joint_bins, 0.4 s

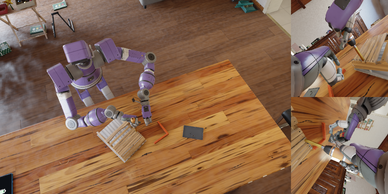R joints 67 18 -55 107 8 -51 -42, 593 57 958, 92 -9 -38, 7 100 -5, 0, tips 66 96 78, 21 31 75, 5 28 62, -11 27 53. L joints 64 58 -61 112 13 -30 53, 555 154 867, 41 -19 -89, -81 38 -45, 3, tips 17 -34 106, 18 -60 108, 6 -43 74, -10 -40 66. Torso joints 420. Base. Camera 1215 -188 2397, -47 26 -84, 57 82 -7

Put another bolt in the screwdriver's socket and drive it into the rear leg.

127 128 128 128 127 129 128 0 128 128 128 128 128 128 128 128 128 128 128 128 128 128 128 128 128 128 128 8 128 128 128 128 128 128 128 128 128 128 128 128 128 128 128 128
